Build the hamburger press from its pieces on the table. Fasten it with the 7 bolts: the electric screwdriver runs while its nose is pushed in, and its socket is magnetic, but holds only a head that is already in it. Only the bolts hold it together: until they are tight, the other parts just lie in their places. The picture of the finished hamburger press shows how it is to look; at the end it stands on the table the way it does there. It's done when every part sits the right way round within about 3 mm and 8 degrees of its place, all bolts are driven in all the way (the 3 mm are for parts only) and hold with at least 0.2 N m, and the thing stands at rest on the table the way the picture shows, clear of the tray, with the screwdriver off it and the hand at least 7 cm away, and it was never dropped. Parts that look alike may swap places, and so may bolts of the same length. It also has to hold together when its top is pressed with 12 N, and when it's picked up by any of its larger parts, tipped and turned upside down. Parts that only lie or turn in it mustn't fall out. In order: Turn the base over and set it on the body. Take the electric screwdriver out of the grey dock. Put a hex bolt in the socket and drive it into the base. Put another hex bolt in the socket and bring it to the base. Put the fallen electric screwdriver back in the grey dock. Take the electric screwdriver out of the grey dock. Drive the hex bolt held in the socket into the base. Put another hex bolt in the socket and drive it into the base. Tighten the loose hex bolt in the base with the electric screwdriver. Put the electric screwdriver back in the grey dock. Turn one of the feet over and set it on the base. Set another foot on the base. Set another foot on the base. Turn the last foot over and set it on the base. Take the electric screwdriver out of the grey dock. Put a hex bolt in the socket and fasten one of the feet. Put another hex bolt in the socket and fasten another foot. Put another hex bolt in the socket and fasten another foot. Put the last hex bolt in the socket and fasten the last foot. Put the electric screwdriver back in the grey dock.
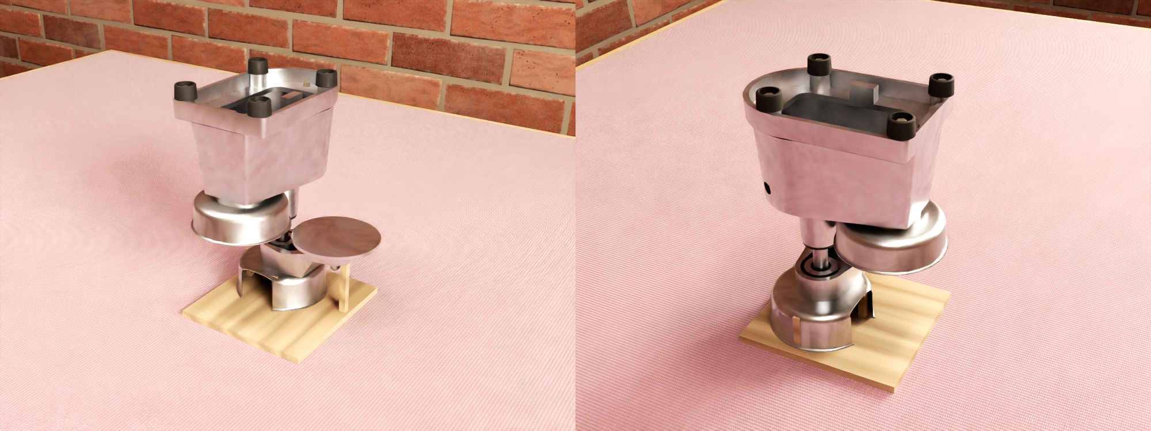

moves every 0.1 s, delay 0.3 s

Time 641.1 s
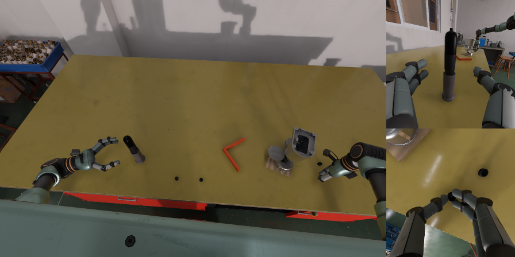C558 R643692305500600501586500552006t500487645i512511647m488509647e612611236 L416666327595498533533500405089t500554646i512447647m488448647e395617258

R497496471
R497495464
R497494459
R496494458
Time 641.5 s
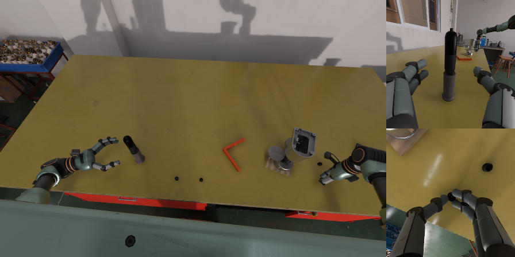C558 R642692298500600501586499552006t500487645i512511647m488509647e616608227 L416666327595498533533500405089t500554646i512447647m488448647e395617257

R495495459
R496495462
R497496468t500504499
R497497477
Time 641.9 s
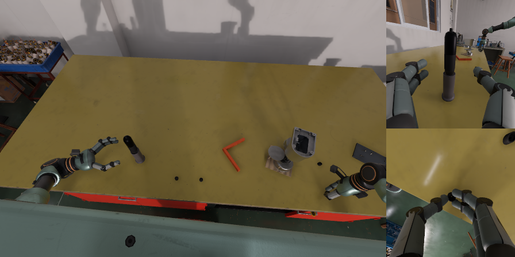C558 R640690283501600501586499552006t500487645i512511647m488509647e625593213 L416666327595498533533500405089t500554646i512447647m488448647e395617258

R498498484
R499498492
hold
R500499499
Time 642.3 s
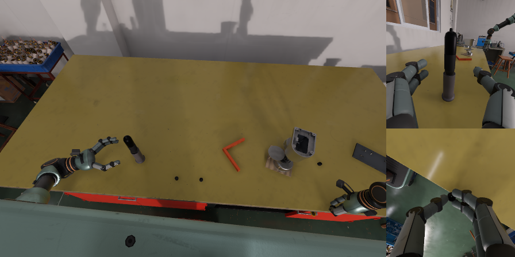C558 R639689272500600501586499552006t500487646i512511647m488509647e631579210 L416666327595498533533500405089t500554646i512447647m488448647e395617258

hold
hold
B500504500
B500515500
B501531500
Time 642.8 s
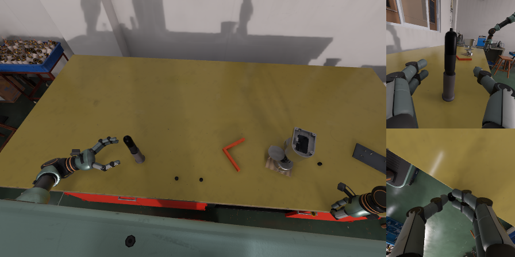C558 R639689271500600500586500552006t500487646i512511647m488509647e631578210 L416666327595498533533500405089t500554646i512447647m488448647e395617258

B501544500
B501551501
B501545501
B501533500
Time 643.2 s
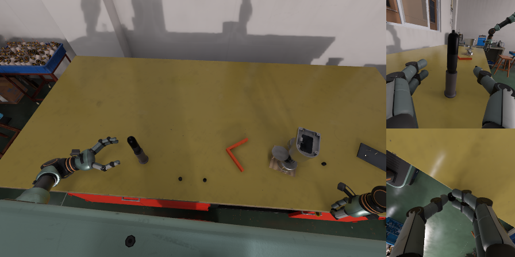C558 R637689271499600501586500552006t500487646i512511647m488509647e628578211 L415665327595499533533501405089t500554646i512447647m488448647e392617259

hold
hold
hold
hold
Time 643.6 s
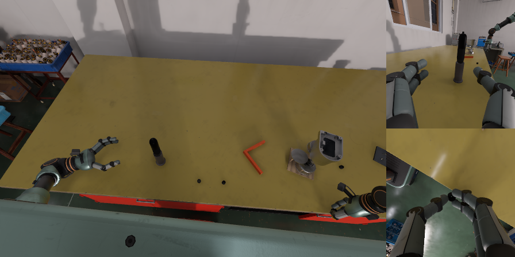C558 R641687270501600500586499552006t500487646i512511647m488509647e635578210 L418666327595497533533500405089t500554646i512447647m488448647e398617257

hold
hold
hold
hold
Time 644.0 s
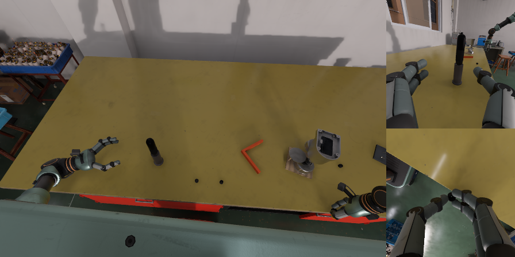C558 R638689271500600500586500552006t500487646i512511647m488509647e630578211 L416665327594499533533501405089t500554646i512447647m488448647e393617258

hold
hold
hold
hold
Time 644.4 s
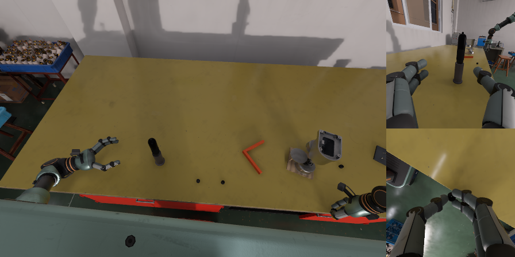C558 R639689271500600500586500552006t500487646i512511647m488509647e631578210 L416666327595498533533500405089t500554646i512447647m488448647e395617258

hold
hold
hold
hold
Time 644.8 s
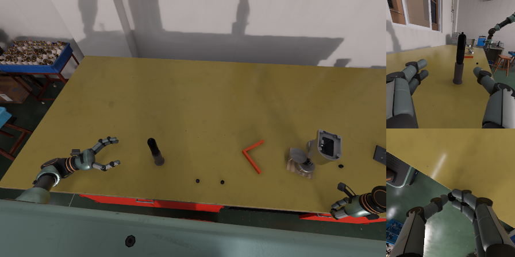C558 R639689271500600500586500552006t500487646i512511647m488509647e632578210 L416666327595498533533500405089t500554646i512447647m488448647e395617258

hold
hold
R500497500
R501493500
R505488504
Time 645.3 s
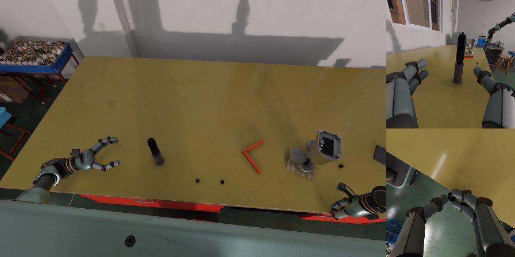C558 R639689271500600500586500552006t500487646i512511647m488509647e631578210 L416666327595498533533500405089t500554646i512447647m488448647e395617258

R511482509500501500500
R517476516500502500500
R522472521500502500500
R523469528500503500500
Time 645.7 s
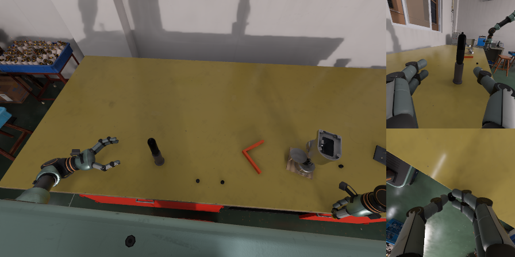C558 R641684273500600501586500551006t500487646i512511647m488509647e634572215 L416666327595498533533500405089t500554646i512447647m488448647e395617258

R520468532500503500500
R513468533500503500500
R508466534500503500500
R500466534501504500500
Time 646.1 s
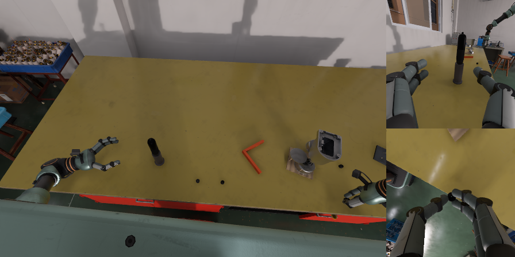C558 R649674282500600500588500548006t500487646i512511647m488509647e636568220 L416666327595498533533500405089t500554646i512447647m488448647e395617258

R493466535501504499500
R484467532500503499500
R476469530500502500500
R472473526500502500500
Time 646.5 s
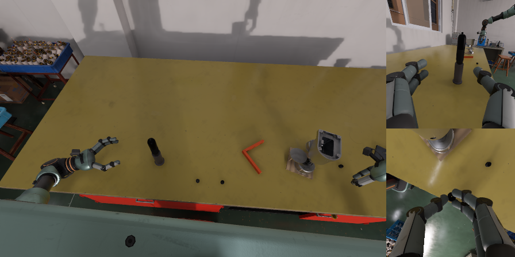C558 R651660296500600501590500544006t500487646i512511647m488509647e634578224 L416666327595498533533500405089t500554646i512447647m488448647e394617258

R472478521500502500500
R477484516500502500500
R482489511
R489494505
